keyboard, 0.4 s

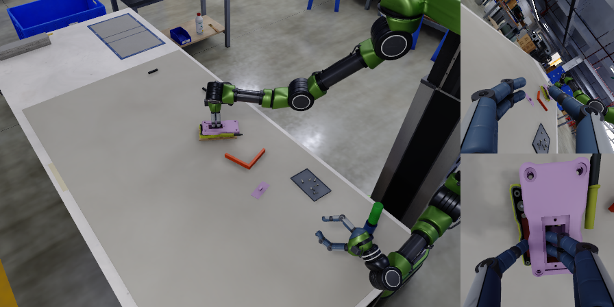R -70 1166 1306, 0 100 0, 10 0 -100, 23, tips 0 -20 145, 12 20 146, -12 19 146. L 301 1054 668, -87 1 49, 31 -76 57, 36, tips 0 27 146, 12 -26 147, -12 -26 146. Base. Camera 1995, 0 73 69, 100 0 0

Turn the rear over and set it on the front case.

R> a11 f7 w20 q1 l2 x15 L> x1
